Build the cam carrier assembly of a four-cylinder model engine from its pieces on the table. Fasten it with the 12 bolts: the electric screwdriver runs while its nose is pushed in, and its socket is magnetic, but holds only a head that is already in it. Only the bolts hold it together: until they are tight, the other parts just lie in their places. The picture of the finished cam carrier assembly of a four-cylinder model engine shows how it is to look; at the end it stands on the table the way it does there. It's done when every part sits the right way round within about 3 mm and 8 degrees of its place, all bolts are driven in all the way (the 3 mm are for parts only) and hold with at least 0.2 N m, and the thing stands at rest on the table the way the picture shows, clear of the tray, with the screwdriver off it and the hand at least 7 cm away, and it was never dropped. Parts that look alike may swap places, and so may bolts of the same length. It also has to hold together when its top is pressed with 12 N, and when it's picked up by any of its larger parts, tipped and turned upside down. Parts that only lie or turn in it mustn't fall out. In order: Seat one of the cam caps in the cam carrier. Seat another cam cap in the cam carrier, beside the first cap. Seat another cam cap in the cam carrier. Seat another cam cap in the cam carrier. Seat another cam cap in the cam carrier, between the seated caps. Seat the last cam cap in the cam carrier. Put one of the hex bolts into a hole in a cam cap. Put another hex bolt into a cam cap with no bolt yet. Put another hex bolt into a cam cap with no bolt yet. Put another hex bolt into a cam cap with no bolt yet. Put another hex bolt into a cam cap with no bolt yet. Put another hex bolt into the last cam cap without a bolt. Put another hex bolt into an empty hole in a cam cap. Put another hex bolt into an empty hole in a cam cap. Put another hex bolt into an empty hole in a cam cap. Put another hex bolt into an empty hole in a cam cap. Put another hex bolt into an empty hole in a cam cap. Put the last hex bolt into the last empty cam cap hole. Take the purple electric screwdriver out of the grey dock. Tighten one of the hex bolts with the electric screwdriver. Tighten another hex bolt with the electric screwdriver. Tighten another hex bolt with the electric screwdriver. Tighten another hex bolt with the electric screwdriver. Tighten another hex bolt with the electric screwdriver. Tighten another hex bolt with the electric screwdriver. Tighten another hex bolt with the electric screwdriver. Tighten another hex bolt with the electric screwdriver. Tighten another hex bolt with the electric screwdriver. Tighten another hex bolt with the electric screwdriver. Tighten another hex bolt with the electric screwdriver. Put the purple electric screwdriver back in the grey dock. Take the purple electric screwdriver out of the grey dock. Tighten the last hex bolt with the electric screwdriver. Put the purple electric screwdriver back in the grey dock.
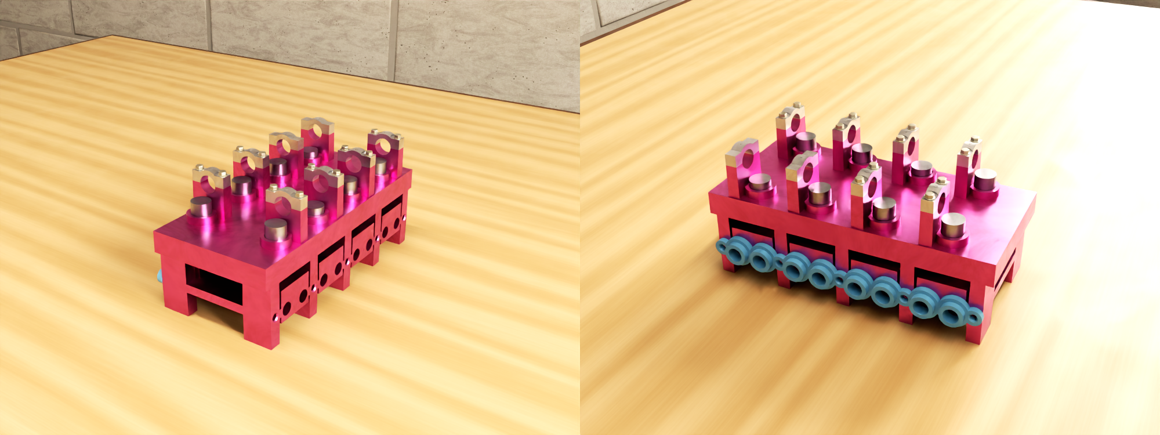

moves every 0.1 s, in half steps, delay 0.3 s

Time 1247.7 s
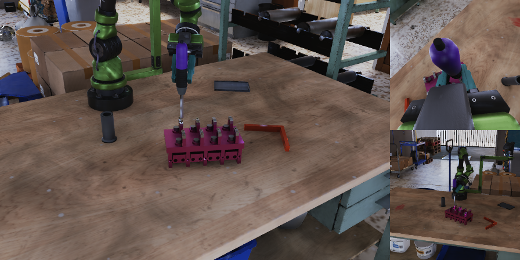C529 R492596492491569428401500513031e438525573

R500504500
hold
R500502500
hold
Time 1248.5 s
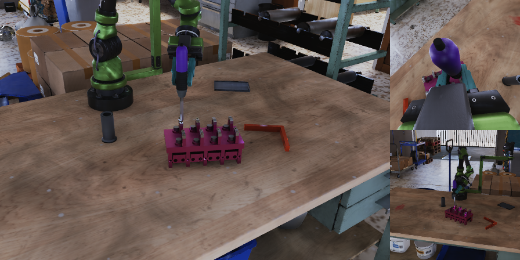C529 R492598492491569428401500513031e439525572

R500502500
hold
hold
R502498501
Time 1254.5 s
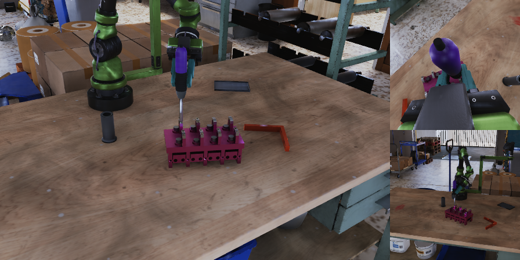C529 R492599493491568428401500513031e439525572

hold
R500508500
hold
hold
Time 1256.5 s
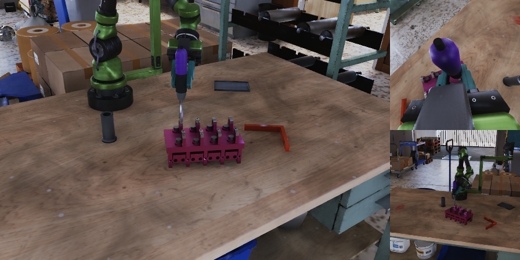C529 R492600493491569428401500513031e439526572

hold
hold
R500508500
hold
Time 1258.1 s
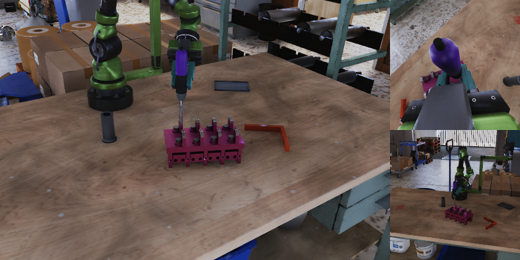C529 R492601493491568428401500513031e439526572

hold
hold
hold
hold
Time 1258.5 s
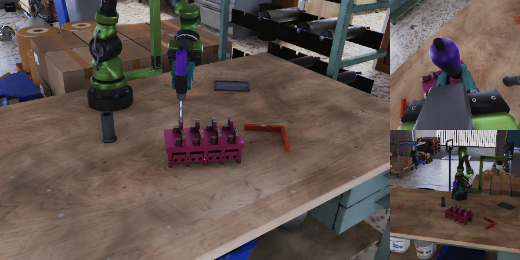C529 R492601493491568428401500513031e440526572

R500508500
hold
hold
hold
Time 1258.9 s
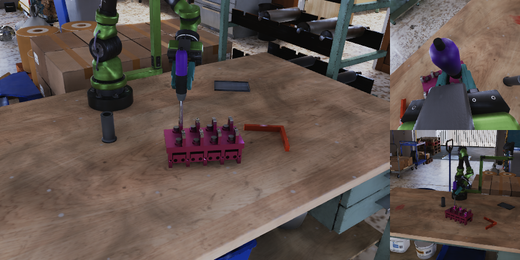C529 R492601493491568428401500513031e440526572

hold
R499508502
hold
hold
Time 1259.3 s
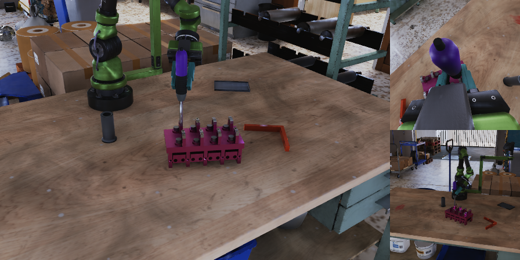C529 R492601493491568428401500513031e440526572

hold
hold
hold
hold
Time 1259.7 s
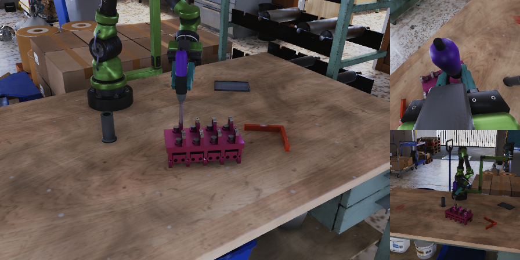C529 R492601493491568428401500513031e440526572

hold
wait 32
R500502500
R500490500
R499478502
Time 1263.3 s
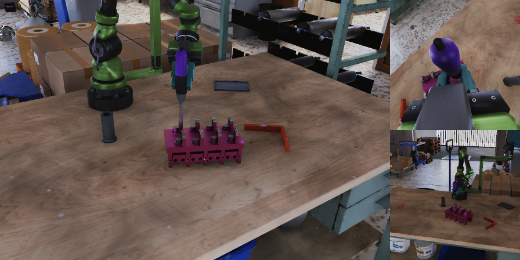C529 R492601493491568428401500513031e440526572

R499466502
R494462501501504498500
R487470500501510498500
R476478502501518498500
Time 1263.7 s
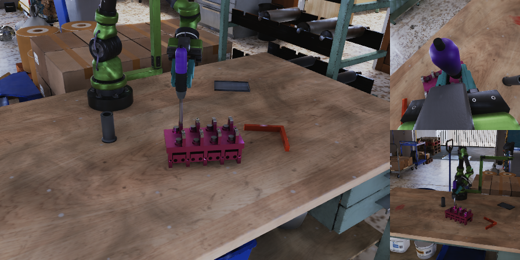C529 R492597493491569428401500513031e438525573

R468484505504528498500
R455488508505538497500
R442490513505546497500
R432492515505550497500
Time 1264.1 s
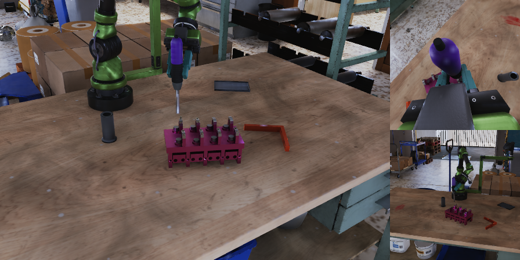C529 R486592494480571433404501530031e436525573

R430494519504552498500
R428498520504552498500
R426500523503552500500
R428502525502554501500
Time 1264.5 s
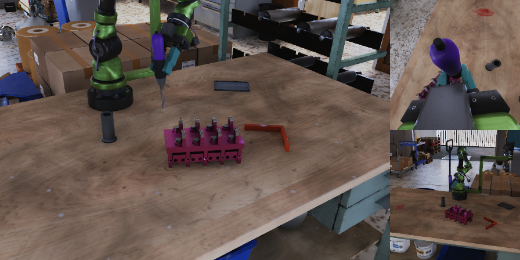C529 R471591497459574447422502563031e436525573

R429504526502554501500
R432506525500554503500
R433508527502554504500
R436510526501552506500
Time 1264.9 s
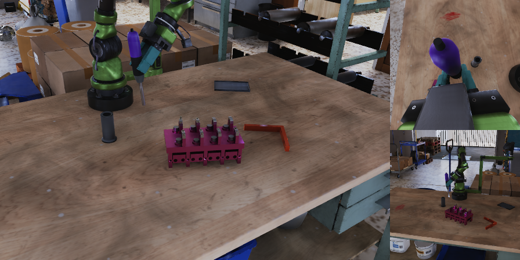C529 R457592502444575466449501586031e435525572

R441514527499552507500
R446516527501550508500
R453516521501548508500
R462516516499540507500
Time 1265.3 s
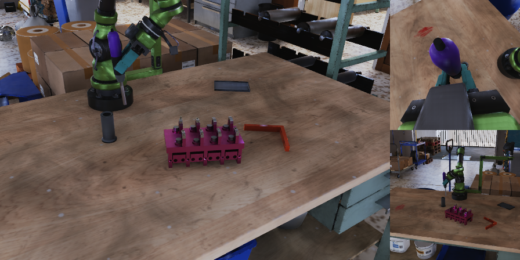C529 R443594507432573491486500599031e436525570

R476516512499532507500
R484518508501522506500
R489524504500512503500
R492536504
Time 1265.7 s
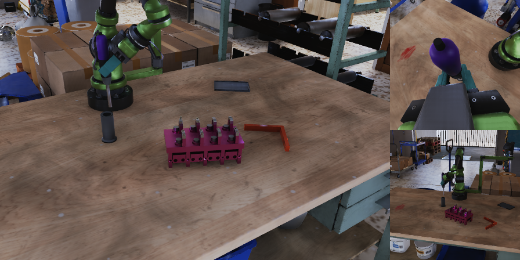C529 R435598511429569513518500598031e439527565

R496546502
R500550500
R503550500
R503546500
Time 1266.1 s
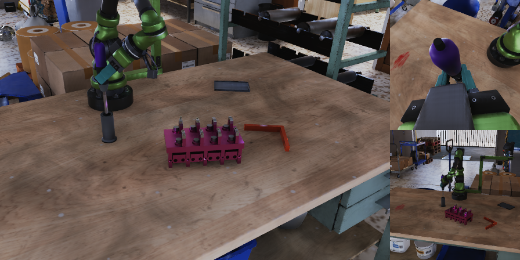C529 R433606512429568517523500597031e442528562

R500540500
R500532500
R501526498
R502522501
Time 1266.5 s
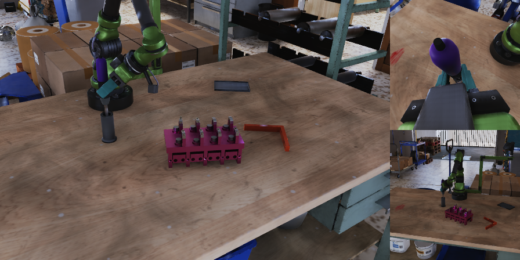C529 R433616512429568517523500597031e445530558

R502518501
R500514500
R500510500
R500508500
